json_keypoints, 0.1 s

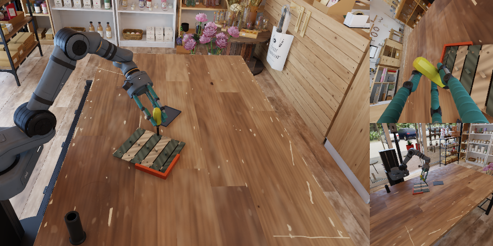R 616 168 149, 51 -66 -55, -86 -45 -24, 45. Base. Camera 590 -722 802, 11 79 -60, 99 -9 6
{"arm": {"points": [555.2, 247.7, 215.7, 643.8, 182.9, 157.3, 588.2, 153.5, 141.5]}, "base": [0.0, 0.0, 0.000]}

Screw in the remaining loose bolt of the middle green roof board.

{"arm": {"points": [555.3, 245.7, 219.1, 637.2, 177.3, 158.8, 594.3, 155.0, 146.4]}}
